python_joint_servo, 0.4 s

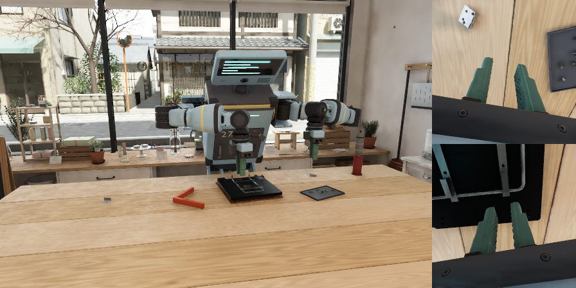R joints 125 26 -91 95 -87 89 146, 531 -92 860, 0 1 -100, 98 22 0, 19. L joints 111 60 -71 127 91 -101 -33, 418 266 877, 1 0 -100, 99 -15 1, 29. Torso joints 321. Base. Camera 1575 -345 1201, -97 14 -21, 15 99 -1
right.servo_j([2.190, 0.453, -1.594, 1.650, -1.523, 1.553, 2.545])
right.gripper.move(0.019)
left.servo_j([1.944, 1.053, -1.235, 2.213, 1.590, -1.763, -0.574])
left.gripper.move(0.029)
torso.move(0.321)
base.move(0.000, 0.000, 0.000)

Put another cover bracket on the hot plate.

right.servo_j([2.189, 0.702, -1.591, 1.787, -1.528, 1.568, 1.976])
right.gripper.move(0.016)
left.servo_j([1.891, 1.119, -1.225, 2.279, 1.564, -1.731, -1.101])
left.gripper.move(0.036)
torso.move(0.320)
